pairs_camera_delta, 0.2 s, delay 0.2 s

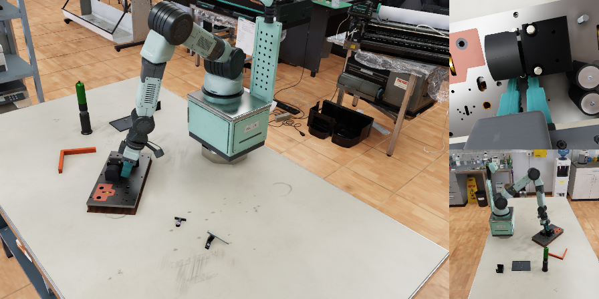R -345 79 1454, -36 78 52, 3 -54 84, 12. Camera 933, 5 -84 -54

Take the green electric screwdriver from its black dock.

position x=-3 y=-44 z=-19 rotation rx=+2.0 ry=-2.7 rz=-2.7 grip=+7
